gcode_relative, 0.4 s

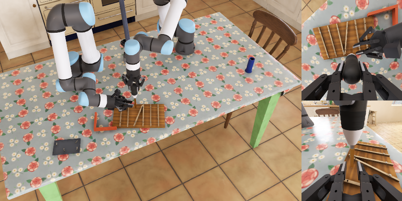R 449 -191 827, 16 90 -41, 99 -17 1, 26. L 456 -152 955, 4 -3 -100, -58 -81 0, 35. Camera 1603 -565 2151, -62 28 -73, 42 91 -1

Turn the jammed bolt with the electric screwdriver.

T2 G91 G1 X0.3 Y0.2 Z0.0 A0.1 B-0.1 C9.4 S25.3
